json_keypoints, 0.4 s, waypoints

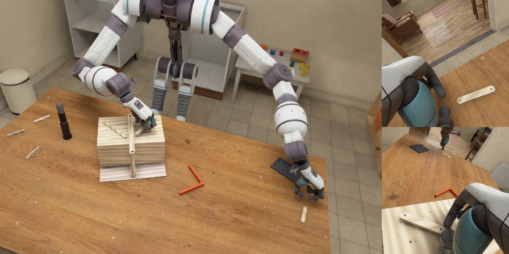R 580 73 177, -9 3 -100, 30 96 0, 1, tips 24 42 133, 27 71 136, 9 56 78. L 611 886 44, 9 -1 -100, -1 -100 1, 9, tips 24 -37 133, 26 -79 136, 9 -55 92. Base. Camera 1588 532 1150, -74 -17 -65, -29 95 8
{"right": {"points": [591.2, 69.5, 296.8, 577.0, 62.4, 177.4, 583.4, 82.9, 177.3], "thumb": [24.5, 41.7, 133.5], "index": [27.5, 71.3, 135.8], "middle": [8.9, 55.8, 78.4]}, "left": {"points": [600.2, 887.0, 163.2, 611.3, 871.4, 43.9, 611.5, 900.4, 43.6], "thumb": [24.2, -37.4, 133.2], "index": [26.0, -79.3, 135.6], "middle": [8.9, -54.5, 92.4]}, "base": [0.0, 0.0, 0.000]}

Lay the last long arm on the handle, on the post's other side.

{"right": {"points": [592.8, 73.1, 286.7, 577.9, 67.6, 167.3, 584.0, 86.6, 167.4], "thumb": [25.1, 45.7, 131.6], "index": [28.1, 67.3, 133.8], "middle": [8.9, 55.8, 78.3]}, "left": {"points": [600.9, 887.9, 163.2, 612.0, 872.3, 43.9, 612.3, 901.4, 43.6], "thumb": [24.3, -37.0, 133.2], "index": [26.0, -79.2, 135.5], "middle": [8.9, -54.5, 92.6]}, "base": [0.2, -0.3, 0.000]}
